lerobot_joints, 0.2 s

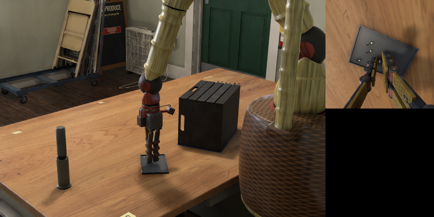R joints -25 29 47 87 0 18 -50, 484 215 33, -1 0 -100, -97 25 1, 12. Torso joints 311. Base. Camera -644 1264 778, 67 -66 -34, -70 -72 1
{"j1.pos": -25.3, "j2.pos": 28.6, "j3.pos": 46.9, "j4.pos": 86.9, "j5.pos": 0.2, "j6.pos": 17.6, "j7.pos": -50.0, "grip.pos": 9, "t1.pos": 311.3, "forward.pos": 0.0, "left.pos": 0.0, "turn_left.pos": 0.0}

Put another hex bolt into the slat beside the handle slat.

{"j1.pos": -25.1, "j2.pos": 29.1, "j3.pos": 47.2, "j4.pos": 86.7, "j5.pos": 0.9, "j6.pos": 16.7, "j7.pos": -50.8, "grip.pos": 9, "t1.pos": 311.3, "forward.pos": 0.0, "left.pos": 0.0, "turn_left.pos": 0.0}
